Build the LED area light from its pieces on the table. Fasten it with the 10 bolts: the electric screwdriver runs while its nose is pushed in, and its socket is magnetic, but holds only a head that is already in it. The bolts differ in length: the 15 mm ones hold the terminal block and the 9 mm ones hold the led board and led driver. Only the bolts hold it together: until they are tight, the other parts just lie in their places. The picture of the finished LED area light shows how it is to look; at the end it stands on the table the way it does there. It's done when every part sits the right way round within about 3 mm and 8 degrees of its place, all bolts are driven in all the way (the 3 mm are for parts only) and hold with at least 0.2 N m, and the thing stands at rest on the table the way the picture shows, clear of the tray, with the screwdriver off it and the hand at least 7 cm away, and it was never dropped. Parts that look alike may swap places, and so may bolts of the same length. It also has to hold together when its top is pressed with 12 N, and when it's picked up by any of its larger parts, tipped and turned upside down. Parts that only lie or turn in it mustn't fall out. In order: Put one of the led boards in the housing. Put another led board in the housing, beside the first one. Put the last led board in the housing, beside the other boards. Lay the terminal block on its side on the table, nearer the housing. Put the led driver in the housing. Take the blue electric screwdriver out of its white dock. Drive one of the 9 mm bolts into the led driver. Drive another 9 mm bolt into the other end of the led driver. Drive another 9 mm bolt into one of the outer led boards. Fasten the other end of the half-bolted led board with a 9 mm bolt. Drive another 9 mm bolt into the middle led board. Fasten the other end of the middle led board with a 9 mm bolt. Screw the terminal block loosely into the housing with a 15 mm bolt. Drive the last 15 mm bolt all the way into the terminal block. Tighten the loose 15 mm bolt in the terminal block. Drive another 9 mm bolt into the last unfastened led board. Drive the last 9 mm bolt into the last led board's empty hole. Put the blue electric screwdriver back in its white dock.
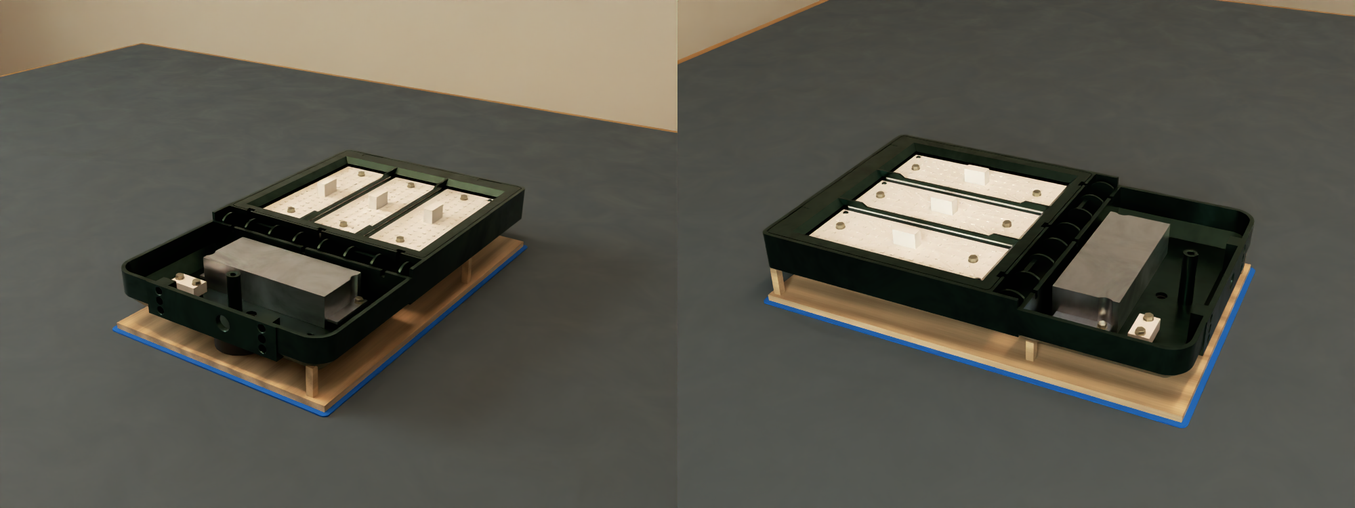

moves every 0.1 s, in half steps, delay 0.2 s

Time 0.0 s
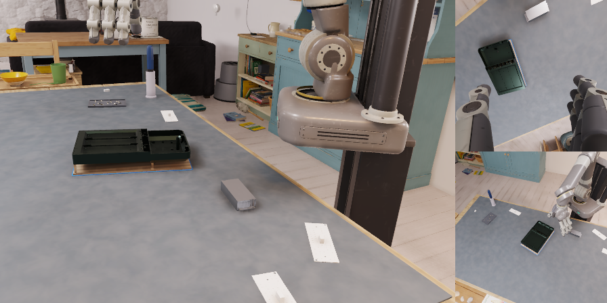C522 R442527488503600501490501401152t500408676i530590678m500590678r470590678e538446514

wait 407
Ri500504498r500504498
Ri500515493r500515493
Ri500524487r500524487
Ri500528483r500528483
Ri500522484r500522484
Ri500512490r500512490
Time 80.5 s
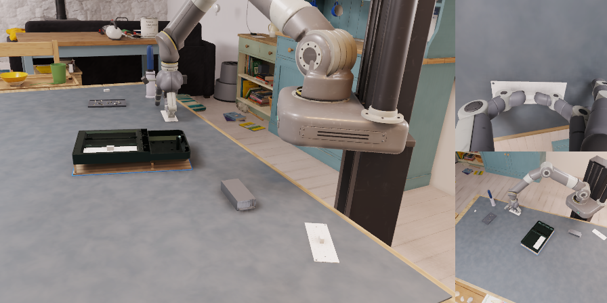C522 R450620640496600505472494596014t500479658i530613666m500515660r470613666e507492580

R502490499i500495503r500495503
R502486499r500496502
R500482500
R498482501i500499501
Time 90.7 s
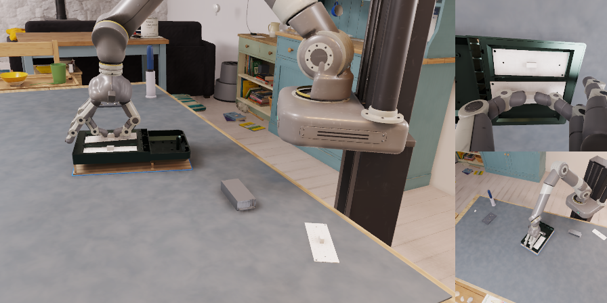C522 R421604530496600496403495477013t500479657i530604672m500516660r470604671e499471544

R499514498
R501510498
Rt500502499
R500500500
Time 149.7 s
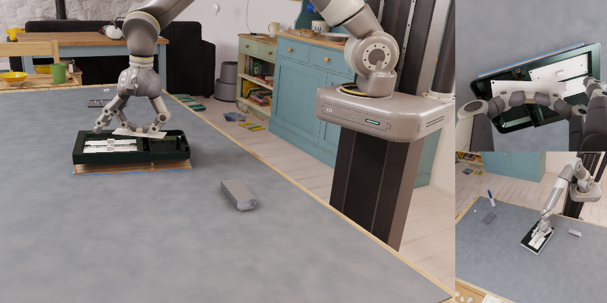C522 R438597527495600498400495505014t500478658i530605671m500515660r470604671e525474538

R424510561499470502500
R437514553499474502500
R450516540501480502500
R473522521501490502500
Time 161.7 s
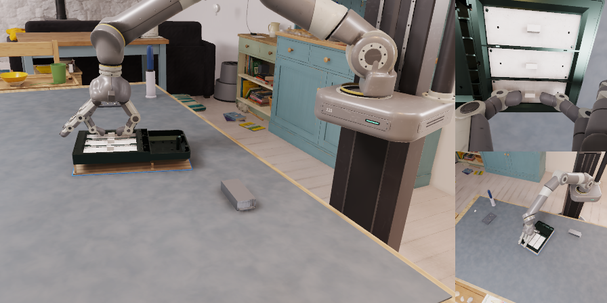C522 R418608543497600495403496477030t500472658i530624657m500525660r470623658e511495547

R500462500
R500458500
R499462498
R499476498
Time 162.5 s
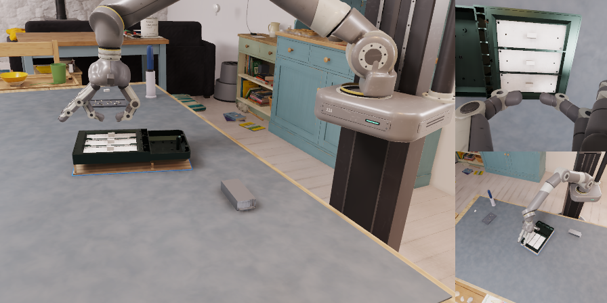C522 R418596543497600495403496477030t500472658i530624657m500525660r470623658e513490547

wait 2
R499500496 B500500503
R500500487 B500500510
R500500473500496500500 B500500518
R501498462500494500500 B500500525
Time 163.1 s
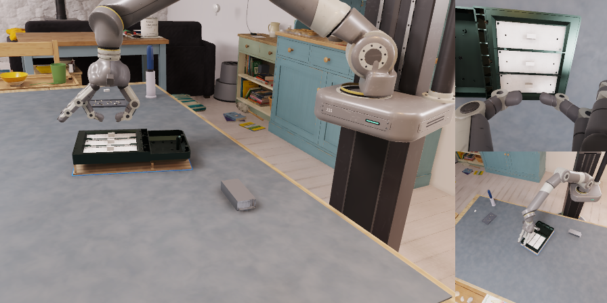C522 R418597540497600495403496476030t500472658i530624657m500525660r470623658e513490545

R502500458500494500500 B500500532
R504500457500494500500 B500500539
R506500458500494500500 B500500546
R509500460500494500500 B500500552
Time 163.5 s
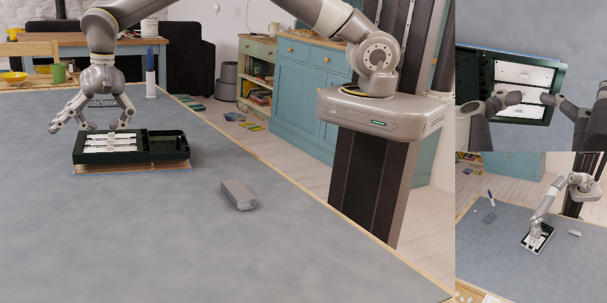C522 R420597513498600494407496463030t500472658i530624657m500525660r470623658e513490532

R510500464500494500500 B500500558
R511500467500494500500 B500500563
R512498469500494500500 B500500567
R510498472501496502500 B500500571
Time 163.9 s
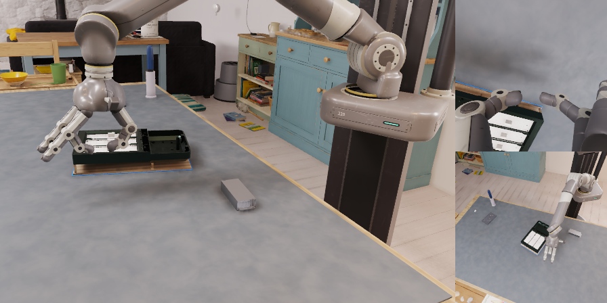C522 R431597473499600494418496443030t500472658i530624657m500525660r470623658e518490513

R509500476501496502500 B500500575
R511500480500496500500e499500498 B500500578
R512498484 B500500579
R508500491500498500500 B500500581
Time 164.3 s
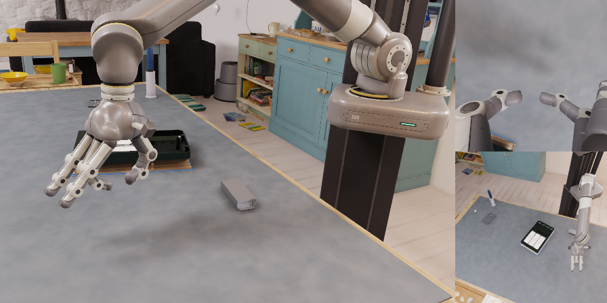C522 R455597430501600494436496424030t500472658i530624657m500525660r470623658e528489492

R508500491 B500500582
R506500494 B500500582
B500500580
R499498502 B500500579
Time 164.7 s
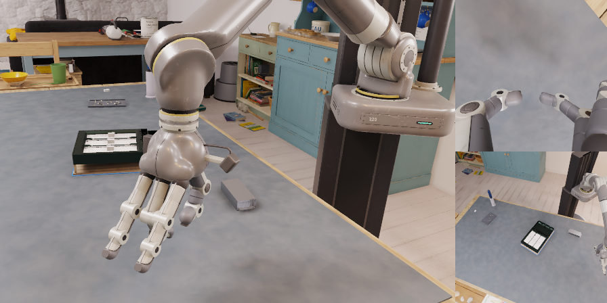C522 R490597394502600495458496410030t500472658i530624657m500525660r470623658e544489473

R495498504 B500500577
R493500504 B500500575
R490500507500502500500 B500500572
R484500509 B500500567
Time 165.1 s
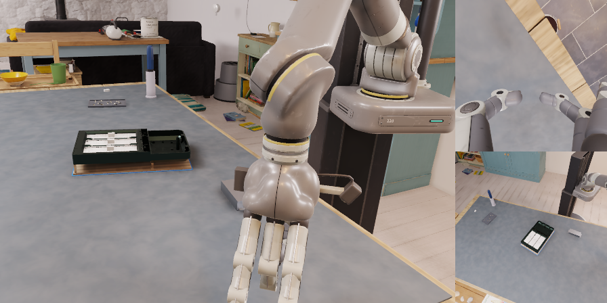C522 R528596371503600495480496402030t500472658i530624657m500525660r470623658e562489460

R480500508500504500500 B500500562
R475500508 B500500557
R473500508500504500500 B500500552
R469500509500506500500 B500500545
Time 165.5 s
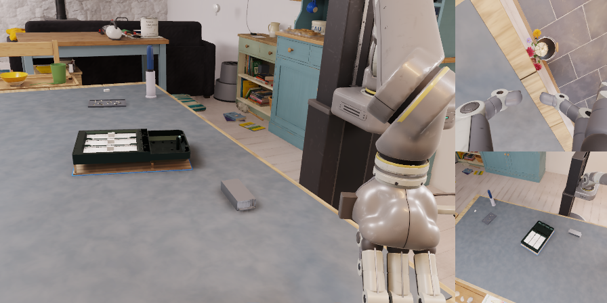C522 R559596360504600496498496400030t500472658i530624657m500525660r470623658e577490454

R465500509499506498500 B500500538
R463500509499506498500 B500500532
R463500509500506500500 B500500525
R461498508498506501500 B500500517
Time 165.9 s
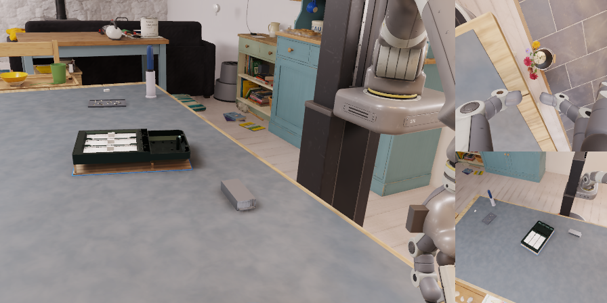C522 R574597357505600496505496400030t500472658i530624657m500525660r470623658e585490452

R456500507500506500500 B500500509
R457500509500506500500 B499500503
R462500507500506500500 B494500500
R475498506500504500500 B486500499
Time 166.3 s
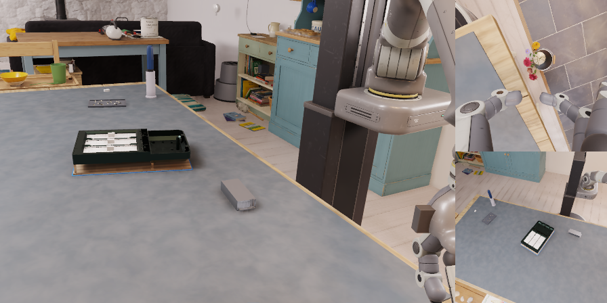C522 R571597358505600496504496400030t500472658i530624657m500525660r470623658e585490452

R483498505 B478500499
B470500500
B463500500
B456500500
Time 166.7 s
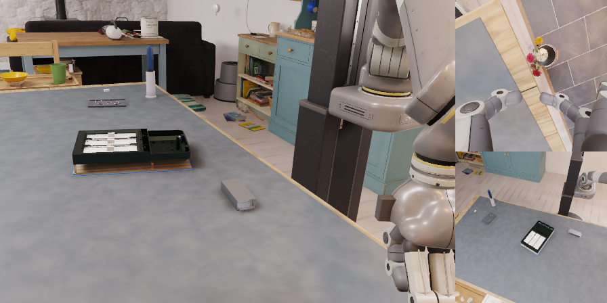C522 R562597366504600496502496400030t500472658i530624657m500525660r470623658e578490461

B450500500
B444500500
B439500499
B436500499
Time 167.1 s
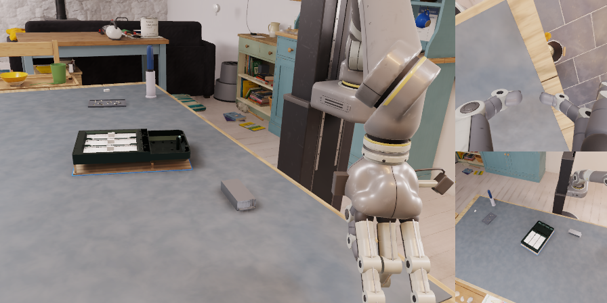C522 R551597385504600496502496400030t500472658i530624657m500525660r470623658e567490479

B434500500
B432500500
B430500500
B431500500
